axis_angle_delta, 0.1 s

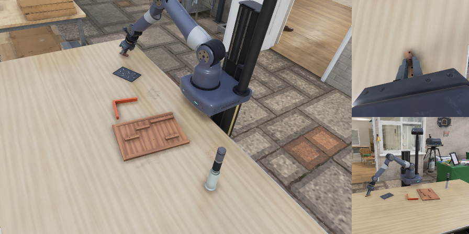R 252 -639 779, 20 -46 -86, -92 -39 0, 15. Base. Camera 844 817 1641, -44 -59 -68, -84 54 8

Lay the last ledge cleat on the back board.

position: 0.1 0.0 1.3; rotation: -0.84 -0.21 -0.50 0.1; gripper: 0.0
base: 0.0 0.0 0.0
